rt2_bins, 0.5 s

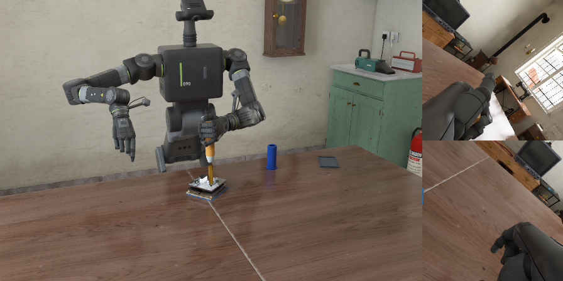R 499 -367 153, 0 1 -100, 100 2 0, 30, tips 16 16 124, 15 78 125, 6 44 74, -10 40 66, -22 39 59. L 596 -163 267, -23 -97 -3, -97 23 0, 0, tips 54 -100 78, 21 -35 70, 5 -30 64, -11 -31 67, -30 -50 77. Base. Camera 1864 -495 671, -90 29 -33, 31 95 -2

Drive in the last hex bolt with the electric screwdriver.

0 128 128 128 128 128 128 174 128 128 128 128 128 128 128 128 128 128 128 128 128 128 128 128 128 125 128 129 128 255 128 128 128 128 128 128 128 128 128 128 128 128 128 128 128 128 128 128
